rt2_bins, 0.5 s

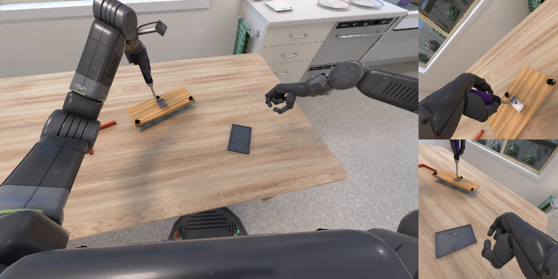R 482 -270 154, -13 28 -95, 87 49 2, 2, tips 17 35 106, 18 59 107, 6 43 74, -10 40 66, -22 39 60. L 645 212 218, -8 7 -99, -98 -20 6, 21, tips 23 -30 123, 24 -66 125, 5 -66 125, -10 -43 56, -22 -42 51. Base. Head -3 53. Camera 110 -6 554, 53 -3 -85, -6 -100 0

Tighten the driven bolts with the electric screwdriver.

0 128 128 128 128 128 128 252 128 128 128 128 128 128 128 128 128 128 128 128 128 128 128 128 128 129 128 128 128 239 128 128 128 128 128 128 128 128 128 128 128 128 128 128 128 128 128 128 128 128
